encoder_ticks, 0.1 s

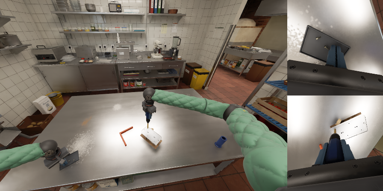R joints 64 42 -74 117 72 -96 132, 661 -113 971, 0 0 -100, -87 -49 0, 32. L joints 77 82 -118 121 64 -57 -90, 482 494 775, 0 0 -100, -67 74 0, 2. Torso joints 762. Camera 147 -7 1539, 81 -11 -58, -13 -99 0
2777,2523,1208,3374,2866,954,3548,32,2929,2978,704,3427,2779,1399,1021,2,762

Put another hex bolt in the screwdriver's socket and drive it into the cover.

2775,2523,1205,3373,2861,955,3549,22,2929,2978,704,3428,2779,1398,1021,0,762
